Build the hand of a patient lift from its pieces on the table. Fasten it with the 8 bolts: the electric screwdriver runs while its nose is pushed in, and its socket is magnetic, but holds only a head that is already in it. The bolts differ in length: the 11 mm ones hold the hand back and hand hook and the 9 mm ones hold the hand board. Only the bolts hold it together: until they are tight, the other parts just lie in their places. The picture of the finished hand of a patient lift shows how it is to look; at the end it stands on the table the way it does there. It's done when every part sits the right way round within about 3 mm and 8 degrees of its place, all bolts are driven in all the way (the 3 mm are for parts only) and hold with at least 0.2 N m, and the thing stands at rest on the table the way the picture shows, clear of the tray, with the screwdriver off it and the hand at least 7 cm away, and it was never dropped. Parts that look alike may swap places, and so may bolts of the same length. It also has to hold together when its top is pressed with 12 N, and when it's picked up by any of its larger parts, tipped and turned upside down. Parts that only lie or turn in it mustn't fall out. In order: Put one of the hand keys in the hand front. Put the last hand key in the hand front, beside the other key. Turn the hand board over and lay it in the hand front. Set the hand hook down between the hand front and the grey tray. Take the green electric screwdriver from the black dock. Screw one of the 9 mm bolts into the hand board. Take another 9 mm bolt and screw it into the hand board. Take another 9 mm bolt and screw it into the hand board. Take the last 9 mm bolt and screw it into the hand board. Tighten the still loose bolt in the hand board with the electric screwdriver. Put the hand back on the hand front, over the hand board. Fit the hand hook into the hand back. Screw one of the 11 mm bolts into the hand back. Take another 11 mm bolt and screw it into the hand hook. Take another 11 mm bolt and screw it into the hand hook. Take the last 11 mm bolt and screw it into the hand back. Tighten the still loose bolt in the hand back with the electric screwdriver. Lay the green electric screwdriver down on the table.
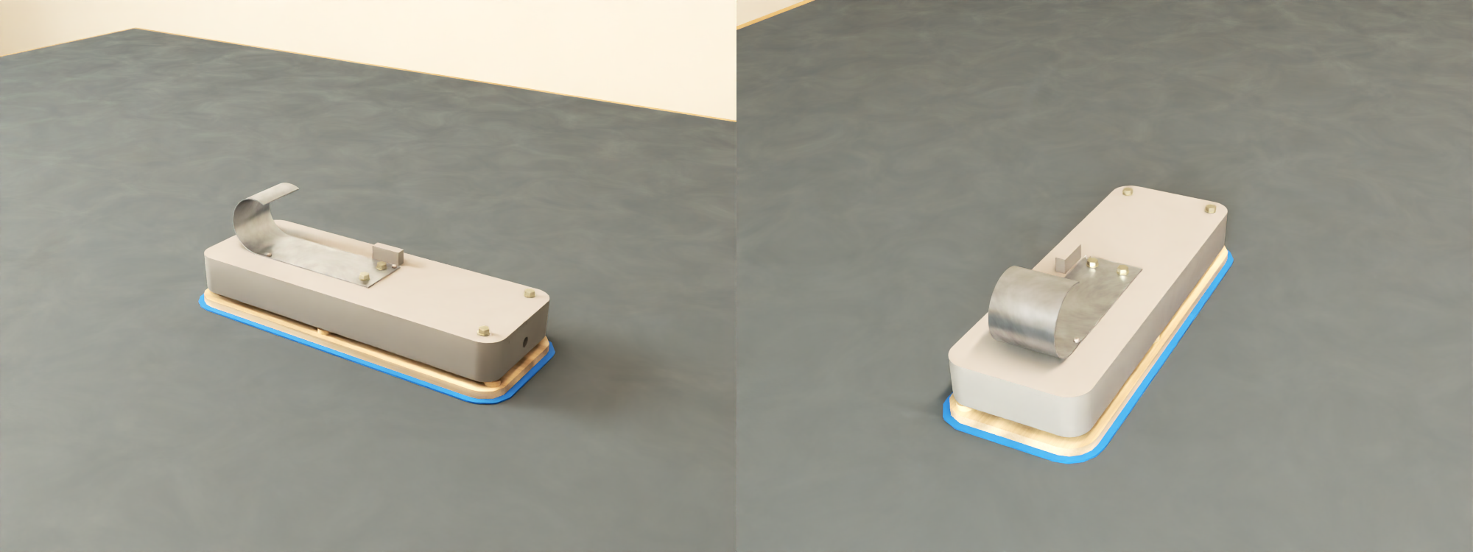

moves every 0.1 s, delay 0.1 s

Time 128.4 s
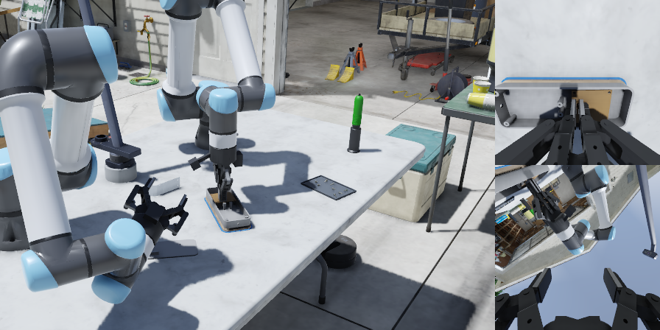C523 R459642544529466589412454511077 L488676603500600501468499595004

L500501500
L500501500
hold
hold
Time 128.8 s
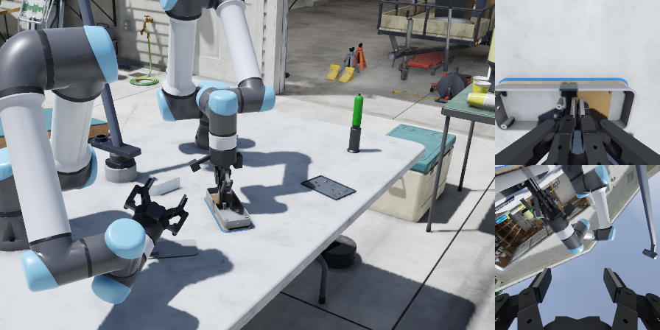C523 R459642544529466589412454511077 L488677603500600501468499595004

hold
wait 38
L500501500
hold
hold
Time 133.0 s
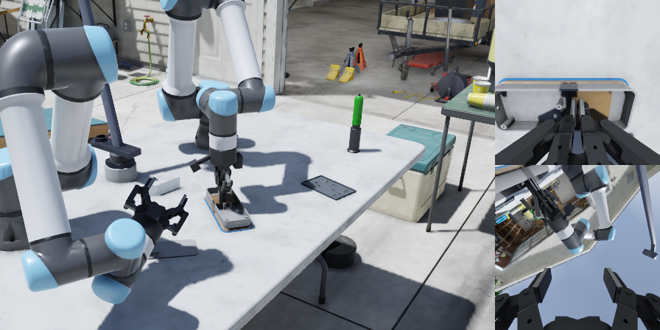C523 R459642544529466589412454511077 L488677603500600501468499595004

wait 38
L499501500
L499500500
L499500500500500500514
L500500500500500500506
hold
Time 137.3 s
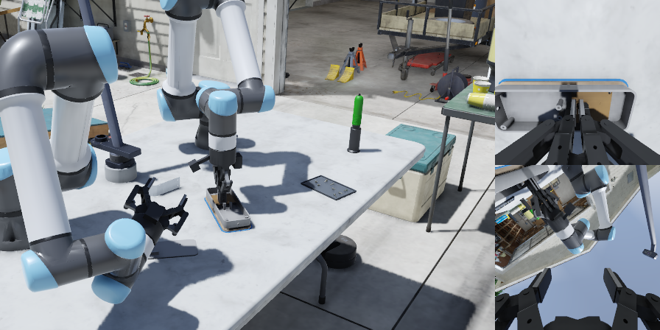C523 R459642544529466589412454511077 L488677603500600501468499595004

hold
hold
hold
hold
hold
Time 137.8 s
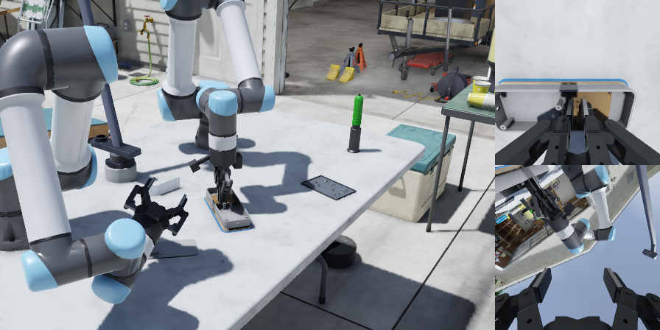C523 R459642544529466589412454511077 L488677603500600501468499595012

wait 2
L500498500
L500497500
L500494500
L500491500
L500489500
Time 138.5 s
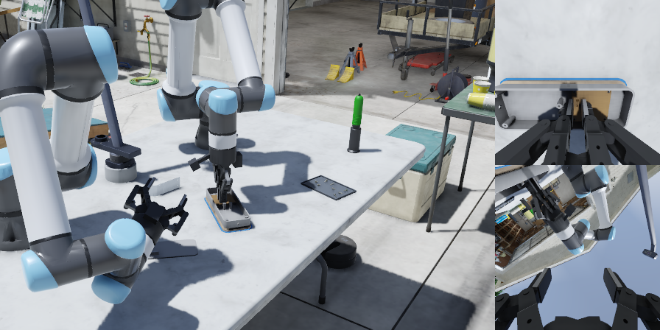C523 R459642544529466589412454511077 L488676603500600501468499595012

L500489500
L500489500
L500492500
L500495500
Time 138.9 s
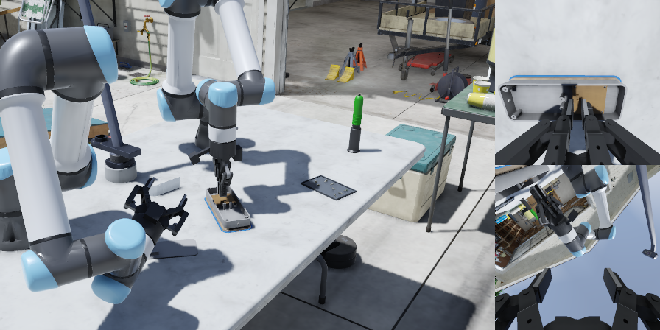C523 R459642544529466589412454511077 L488671603500600500468499595012

hold
hold
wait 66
L499499500500500500508
L497496502500499500500
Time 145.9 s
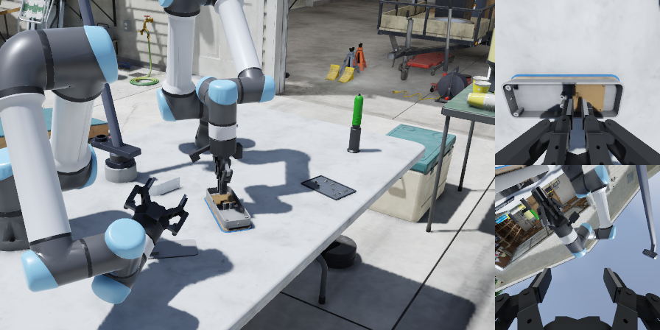C523 R459642544529466589412454511077 L488670603500600501468499595012

L493492505500497500500
L488487508500494500500
L483483511500492500500
L478481516500490500500
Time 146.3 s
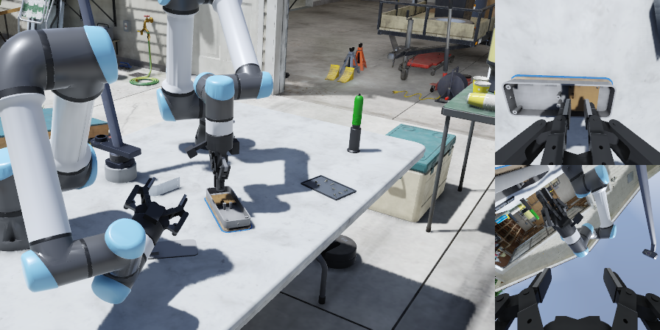C523 R459642544529466589412454511077 L485667605500600500464499593020

L473483520500488500500
L469489522501487500500
L467495522501487500500
L468503523500487500500
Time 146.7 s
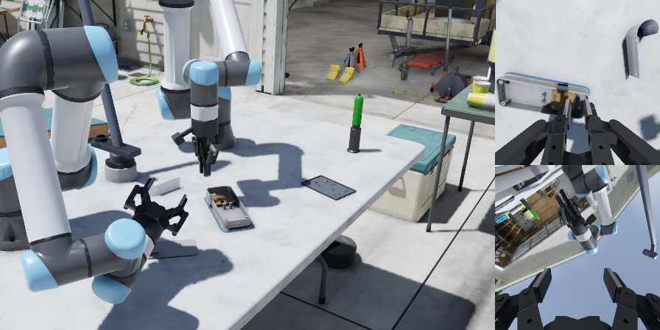C523 R459642544529466589412454511077 L473660613500600500448500585020

L469508522500488500500
L474511519500490501500
L480510515500492501500
L486508510500494501500
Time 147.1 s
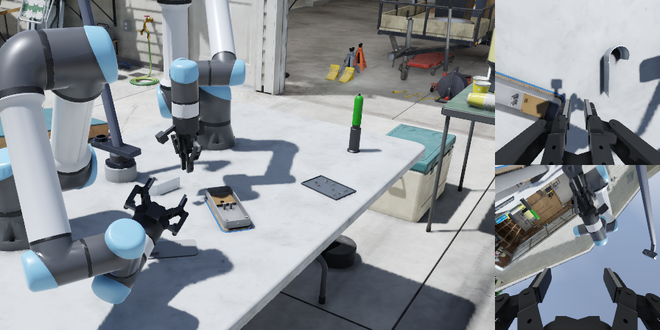C523 R459642544529466589412454511077 L460662623500600500434500575020

L491506506501496500500
L496503503
hold
hold
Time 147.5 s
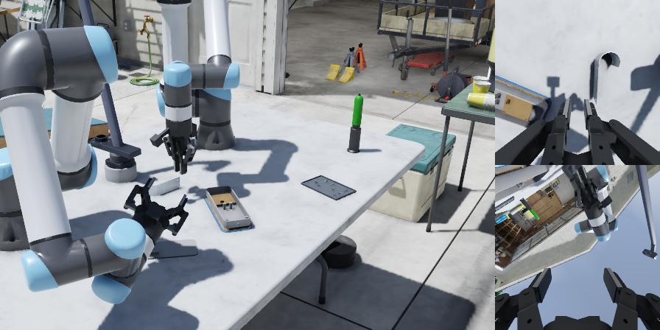C523 R459642544529466589412454511077 L456665626501600501429500570020

hold
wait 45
L498501501
L496503502
L493506505499499500500
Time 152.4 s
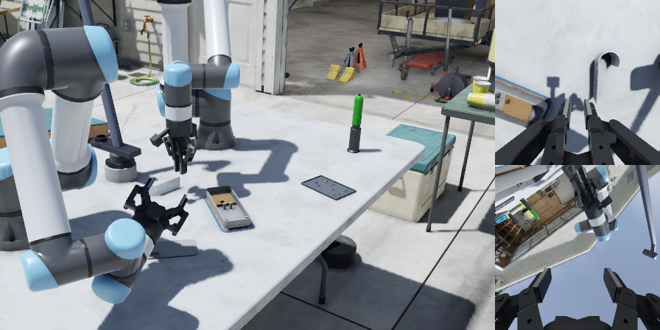C523 R459642544529466589412454511077 L455665626500600501429500570020

L491510509499498500500
L489513511500498500500
L489515510
L491515508500499500500
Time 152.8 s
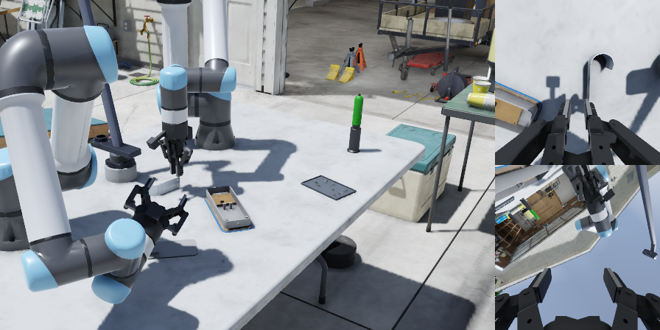C523 R459642544529466589412454511077 L451669629500600500427500569020

L494514505
L497511503
L499508501
L500506500
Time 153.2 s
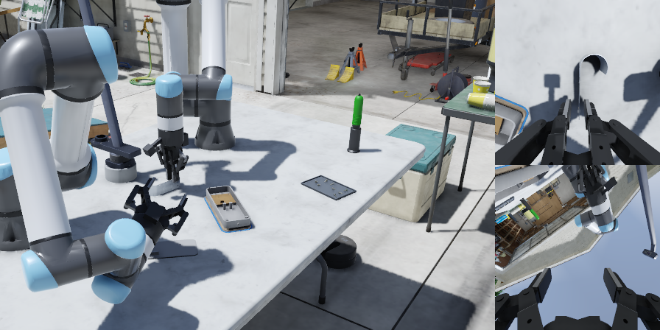C523 R459642544529466589412454511077 L449675632501600500427500568020

L500504500
L500502500
L500501501
L500501501
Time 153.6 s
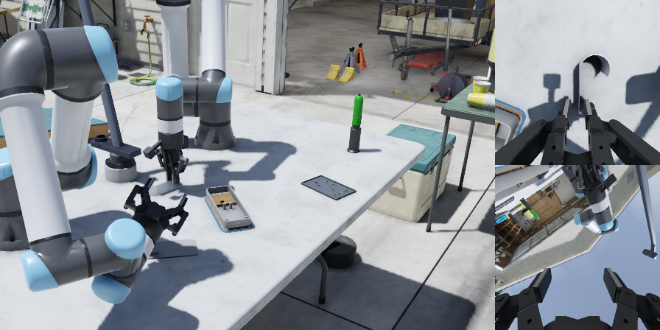C523 R459642544529466589412454511077 L449677632500600500427500568020

hold
hold
L500500500500499500480
hold
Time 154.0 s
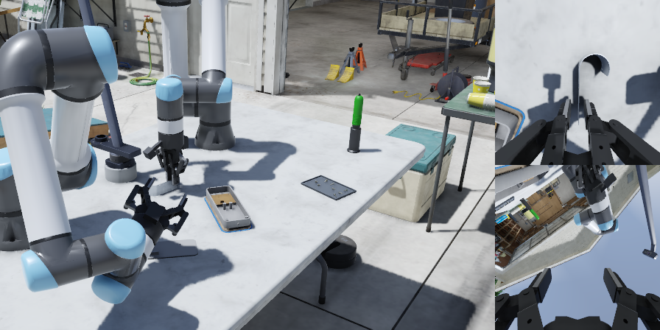C523 R459642544529466589412454511077 L449677632500600500427500568020

hold
hold
hold
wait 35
R500500501500499500473 L500498500
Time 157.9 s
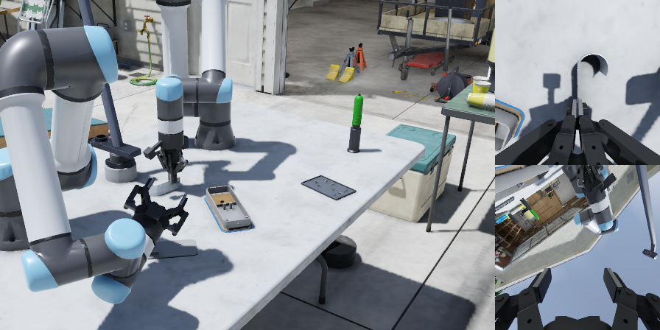C523 R459642544529466589412454511077 L449677632500600500426500568000

R501499503500498499500 L500494500500501500500
R502498507500496497500 L500490499499502500500
R502497511499492495500 L500487498498505499500
R503497516498489494500 L501485497496508499500
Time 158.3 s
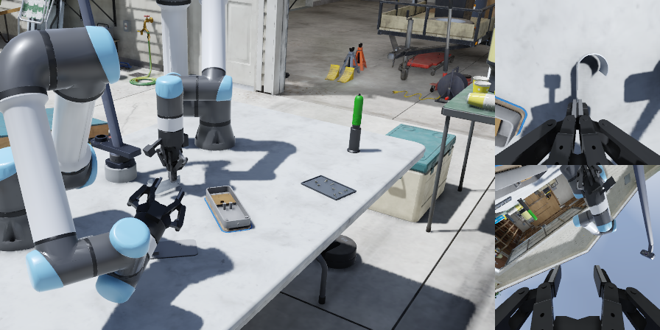C523 R460642545526465590411456508050 L449675632500600499427501569000

R505496520498487492500 L501485496494511498500
R506495522499485491500 L500488496493514497500
R506496523499484491500 L500490495492516496500
R506497523499484491500 L501491495492516496500
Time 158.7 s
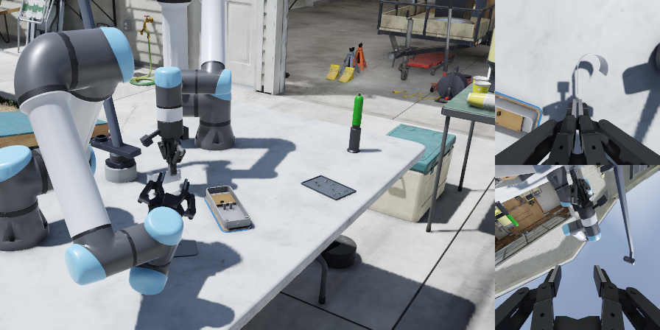C523 R461640553504466594406466492050 L449669630503600491440509579000

R506498523499484491500 L501490495492516496500
R506500522500485491500 L501491495492516495500
R505502522501485491500 L501491494492516495500
R505504523501484491500 L501491495492516494500
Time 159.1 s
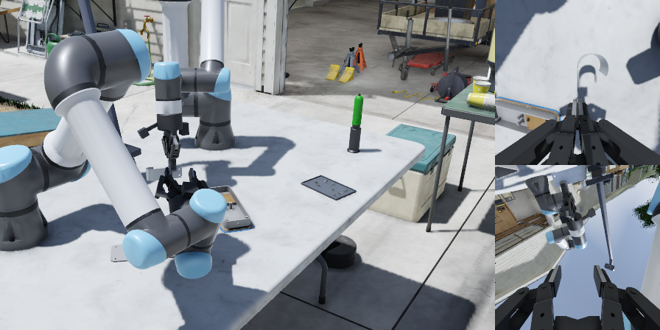C523 R464639563477469592407479469050 L449665628506597478462522590000

R506503523501484491500 L501491495492516494500
R506504522502484492500 L501491495492516493500
R506504522502484492500 L501491494492515493500
R506504522502484492500 L501491494492515492500
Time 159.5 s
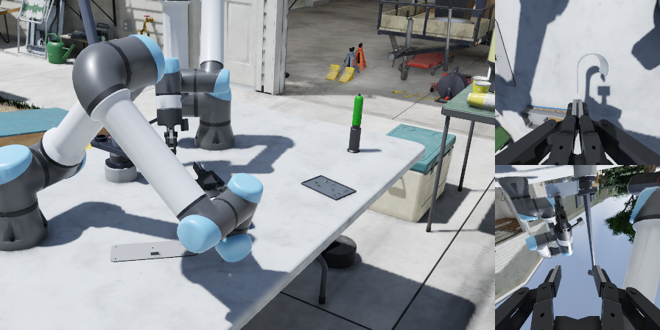C523 R466641573451473583416492447050 L450661626508593465488535593000

R506503523502484492500 L501492494493515491500
R506504522503484492500 L501492494493515491500
R506504521504484493500 L501492494493514491500
R506504522504483493500 L501492493492514490500
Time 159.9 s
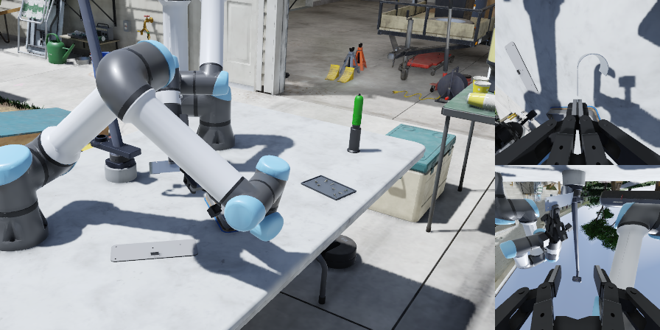C523 R469642582429478567431504428050 L450657623510588453514545588000

R506504522504483493500 L501491493492514489500
R506504521503484494500 L501491493493513489500
R506505521504484494500 L501492493493513489500
R506506521504483494500 L501492493493513489500
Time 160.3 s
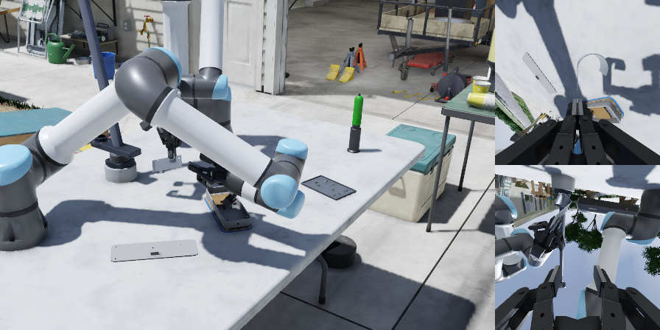C523 R472644592412483545452514413050 L451653620513580442539550577000

R506507521504483494500 L501491494492512488500
R506508520505483495500 L501491494492512487500
R506510519505483496500 L501492494493511487500
R506511520505483496500 L501492493493511487500
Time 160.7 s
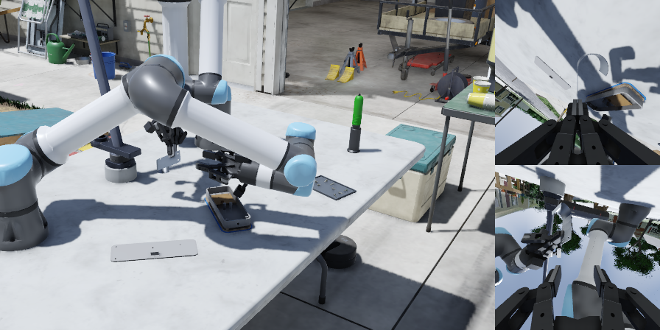C523 R475647601403490520478523405050 L451649617514571431562548562000

R506511519505483495500 L501492493493511487500
R504511518504483496500 L502491493493510486500
R498510514504485497500 L502492492493510485500
R492509510504488497500 L501493492493509485500
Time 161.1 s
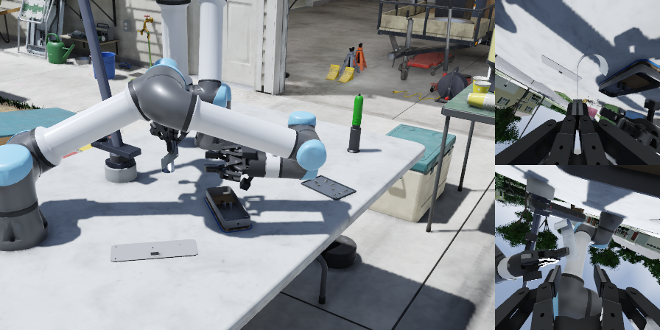C523 R478652609400496494504531405050 L452645615516561422580539546000

R487505506502491497500 L501493492493508485500
R484503502501494498500 L502492491493508484500
R485501499 L502492491493508484500
R489500498 L501493492493507485500
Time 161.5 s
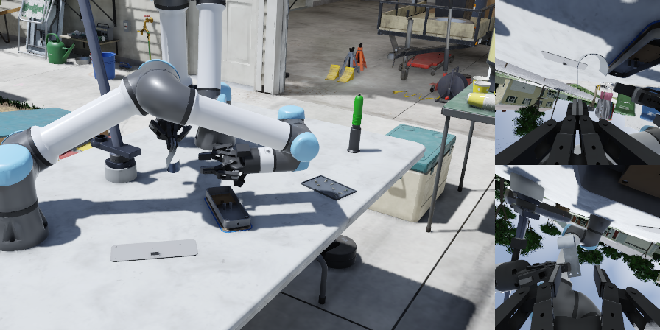C523 R473654612402500480519534408050 L452642611518549414592521531000

R495500499 L501494492494505486500
L502495493495504489500
L501497496496503492500
L500499498498502495500
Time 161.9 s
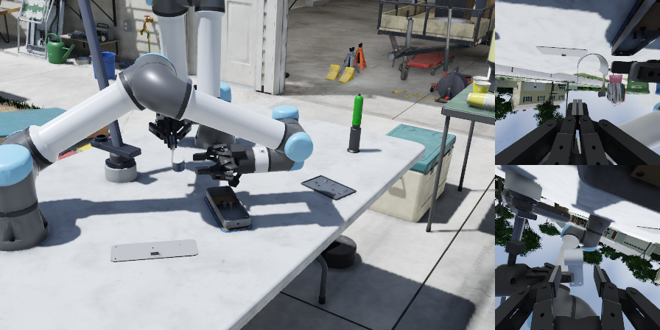C523 R470655611402501480519534408050 L453639608519538409597504522000

L500499498499501498500
hold
hold
hold
